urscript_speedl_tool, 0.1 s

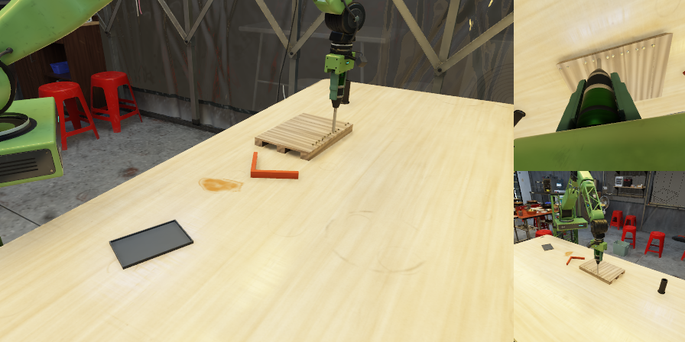R 255 357 1216, -1 100 0, -59 0 -80, 37. Base. Camera 506, 0 45 89, 100 0 0

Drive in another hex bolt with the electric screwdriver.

speedl(in_tool([0.000, 0.000, 0.000, 0.00, 0.00, 0.00]), a=5)
rq_move(255)
set_base([0.000, 0.000, 0.00])
